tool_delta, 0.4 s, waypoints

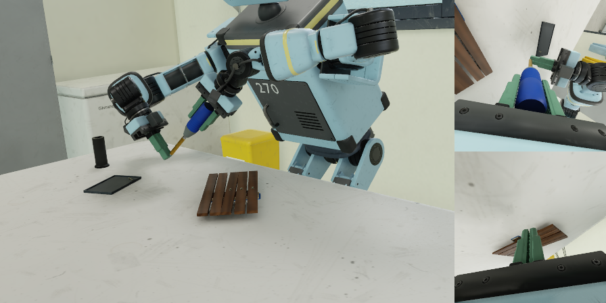R -200 366 1479, 49 82 -29, 52 0 85, 2. L -97 267 1419, -62 69 38, -59 -72 36, 36. Base. Camera 453, -2 24 97, 100 8 0

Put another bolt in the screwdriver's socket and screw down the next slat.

R497500500500499500498 L500500505500500500464 B500500500
